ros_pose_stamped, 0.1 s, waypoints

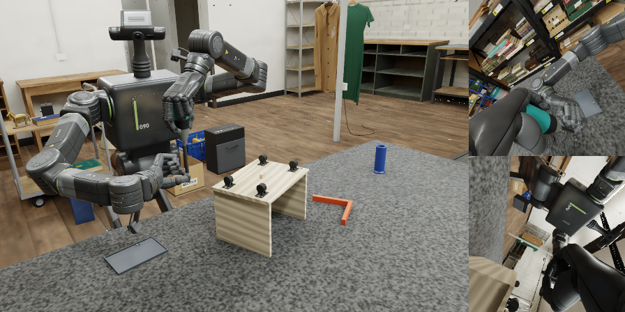R 506 -82 214, 9 98 -15, -99 10 8, 0, tips 18 39 107, 19 52 108, 7 44 70, -10 41 62, -21 40 56. L 508 -95 347, 2 2 -100, -27 96 1, 28, tips 15 -20 124, 23 -63 125, 6 -63 125, -10 -43 57, -22 -42 51. Base. Camera 1324 -484 600, -78 52 -35, 57 82 -4
right_pose: {position: {x: 0.5065, y: -0.0825, z: 0.2145}, orientation: {x: -0.488, y: 0.581, z: 0.459, w: 0.462}}
right_gripper: {position: 0.0000}
right_thumb: {thumb_x: 0.0178, thumb_y: 0.0394, thumb_z: 0.1066}
right_index: {index_x: 0.0191, index_y: 0.0520, index_z: 0.1079}
right_middle: {middle_x: 0.0066, middle_y: 0.0436, middle_z: 0.0696}
right_ring: {ring_x: -0.0102, ring_y: 0.0412, ring_z: 0.0616}
right_little: {little_x: -0.0213, little_y: 0.0397, little_z: 0.0557}
left_pose: {position: {x: 0.5077, y: -0.0950, z: 0.3474}, orientation: {x: -0.137, y: 0.991, z: 0.007, w: 0.009}}
left_gripper: {position: 0.0276}
left_thumb: {thumb_x: 0.0146, thumb_y: -0.0203, thumb_z: 0.1238}
left_index: {index_x: 0.0231, index_y: -0.0628, index_z: 0.1250}
left_middle: {middle_x: 0.0062, middle_y: -0.0631, middle_z: 0.1251}
left_ring: {ring_x: -0.0105, ring_y: -0.0428, ring_z: 0.0568}
left_little: {little_x: -0.0221, little_y: -0.0416, little_z: 0.0507}
base: {forward: 0.0000, left: 0.0000, turn_left: 0.000}

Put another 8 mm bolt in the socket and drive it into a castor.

right_pose: {position: {x: 0.5061, y: -0.0822, z: 0.2146}, orientation: {x: -0.488, y: 0.581, z: 0.459, w: 0.462}}
right_thumb: {thumb_x: 0.0177, thumb_y: 0.0450, thumb_z: 0.1042}
right_index: {index_x: 0.0200, index_y: 0.0460, index_z: 0.1035}
right_middle: {middle_x: 0.0064, middle_y: 0.0440, middle_z: 0.0683}
right_ring: {ring_x: -0.0103, ring_y: 0.0413, ring_z: 0.0613}
right_little: {little_x: -0.0212, little_y: 0.0401, little_z: 0.0553}
left_pose: {position: {x: 0.5077, y: -0.0952, z: 0.3482}, orientation: {x: -0.203, y: 0.979, z: 0.004, w: 0.011}}
left_gripper: {position: 0.0132}
left_thumb: {thumb_x: 0.0149, thumb_y: -0.0455, thumb_z: 0.1169}
left_index: {index_x: 0.0214, index_y: -0.0500, index_z: 0.1202}
left_middle: {middle_x: 0.0054, middle_y: -0.0523, middle_z: 0.1200}
left_ring: {ring_x: -0.0103, ring_y: -0.0431, ring_z: 0.0561}
left_little: {little_x: -0.0213, little_y: -0.0405, little_z: 0.0518}
base: {forward: 0.0000, left: 0.0005, turn_left: 0.000}
